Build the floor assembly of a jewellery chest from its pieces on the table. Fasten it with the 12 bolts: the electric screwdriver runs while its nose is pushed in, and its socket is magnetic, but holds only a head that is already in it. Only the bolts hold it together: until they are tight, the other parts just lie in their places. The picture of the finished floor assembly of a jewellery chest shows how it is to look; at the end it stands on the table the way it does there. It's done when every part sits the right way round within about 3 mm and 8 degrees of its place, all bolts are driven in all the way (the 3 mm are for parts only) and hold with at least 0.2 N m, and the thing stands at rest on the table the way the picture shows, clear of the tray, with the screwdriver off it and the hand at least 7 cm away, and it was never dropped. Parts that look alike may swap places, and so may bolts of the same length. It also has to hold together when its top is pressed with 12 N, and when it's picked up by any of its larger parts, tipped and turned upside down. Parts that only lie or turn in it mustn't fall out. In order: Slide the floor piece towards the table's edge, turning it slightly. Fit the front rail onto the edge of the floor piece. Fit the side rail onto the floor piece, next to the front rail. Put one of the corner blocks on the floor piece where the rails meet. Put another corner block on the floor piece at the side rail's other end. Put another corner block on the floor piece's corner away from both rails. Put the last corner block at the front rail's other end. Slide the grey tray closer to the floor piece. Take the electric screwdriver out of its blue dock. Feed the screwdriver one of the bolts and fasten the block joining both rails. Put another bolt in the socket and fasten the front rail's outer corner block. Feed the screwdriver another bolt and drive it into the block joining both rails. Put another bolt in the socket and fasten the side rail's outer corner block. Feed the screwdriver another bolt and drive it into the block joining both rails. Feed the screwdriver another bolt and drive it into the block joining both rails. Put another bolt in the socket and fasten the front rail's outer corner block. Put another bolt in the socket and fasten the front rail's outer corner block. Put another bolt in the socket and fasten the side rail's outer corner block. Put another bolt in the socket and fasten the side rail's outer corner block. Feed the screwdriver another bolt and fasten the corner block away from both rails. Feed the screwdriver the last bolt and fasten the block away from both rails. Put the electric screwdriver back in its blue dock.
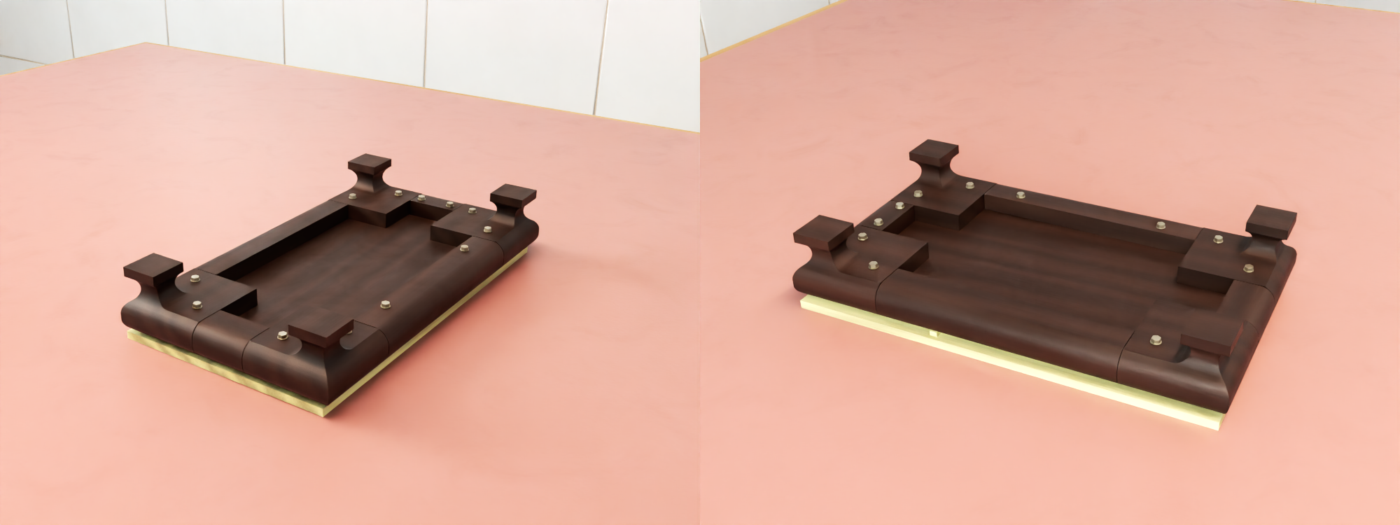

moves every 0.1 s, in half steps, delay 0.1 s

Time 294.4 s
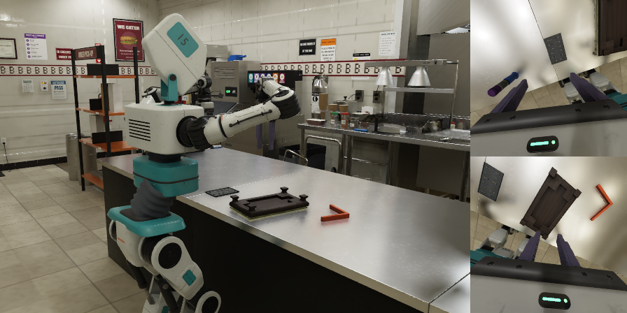C513 R535589663500600501584501445044e548537590 L465588741500600500545500410114e397541763

E573500
E571500
E549500
hold
hold
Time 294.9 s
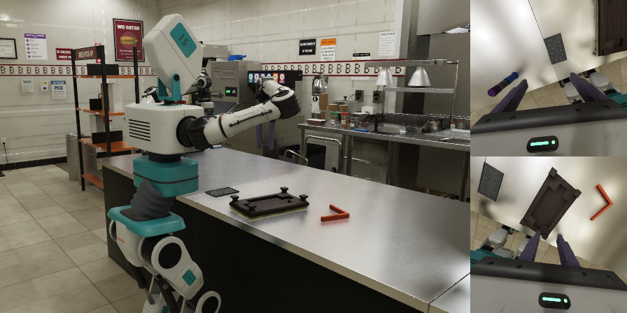C513 R535589663500600501584501445044e548537590 L465588741500600500545500410114e397541763

hold
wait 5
B500500501
R498500504 L497500503500498500500 B500500506
R497500511500498500500 L490500504500496500500 B500500513
R495500518500496500500 L483500508500496500500 B500500520
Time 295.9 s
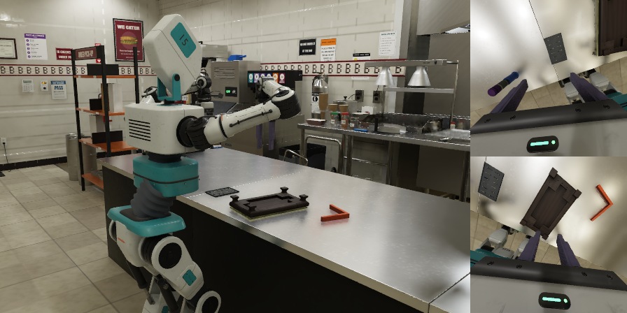C513 R535589664500600501584501446044e548536592 L464588741500600500546500411114e395541763

R494500521500494500500 L480500507500494500500 B500500526
R494500521500494500500 L480500507500494500500 B500500532
R494500521500494500500 L478500505500494500500 B500500538
R491500522500494500500 L478500504498494501500 B500500544
R490500520500496500500 L479500505498496501500 B500500550
